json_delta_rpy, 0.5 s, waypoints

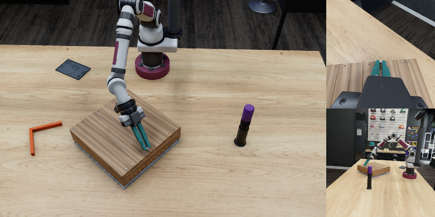R 556 18 119, 49 42 -76, 64 -77 0, 6. Camera 1241 123 1080, -67 -4 -74, -5 100 -1

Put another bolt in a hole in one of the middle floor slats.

{"arm": {"position": {"x": -0.2, "y": 0.9, "z": -3.2}, "rotation": {"roll": 0.5, "pitch": 0.3, "yaw": -0.4}, "grip": 0.00}}
